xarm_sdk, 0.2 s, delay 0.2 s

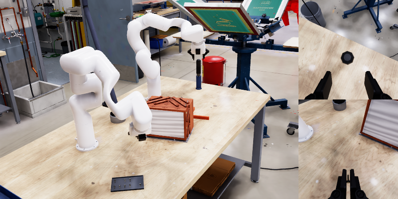R 426 -301 161, -52 47 -71, 68 74 -1, 6. L 219 688 270, -22 45 -87, 90 44 0, 62. Camera 1299 -1315 907, -57 73 -39, 80 59 -7
right.set_servo_cartesian([425.7, -300.5, 160.9, -179.2, -44.9, 136.9])
right.set_gripper_position(58)
left.set_servo_cartesian([219.4, 687.8, 269.8, -179.9, -30.0, 115.8])
left.set_gripper_position(596)

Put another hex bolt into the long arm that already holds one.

right.set_servo_cartesian([417.8, -213.2, 207.9, -179.4, -36.8, 141.2])
right.set_gripper_position(1)
left.set_servo_cartesian([219.5, 687.7, 269.8, -179.8, -30.0, 115.8])
